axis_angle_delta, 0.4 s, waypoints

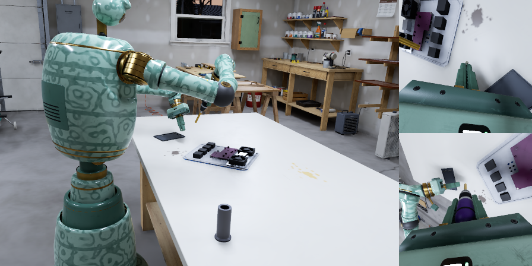R 504 -202 247, 4 50 -87, -6 -86 -50, 32. L 502 -50 79, -18 -53 -83, -34 82 -46, 2. Base. Camera -716 -1223 557, 72 63 -28, 66 -75 4

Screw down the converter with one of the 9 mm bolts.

right position: 0.0 0.0 0.1; rotation: 0.99 -0.08 0.08 0.1; gripper: 0.0
left position: 0.5 -2.3 0.4; rotation: -0.08 0.53 0.84 32.6; gripper: 0.0
base: 0.0 0.0 0.0
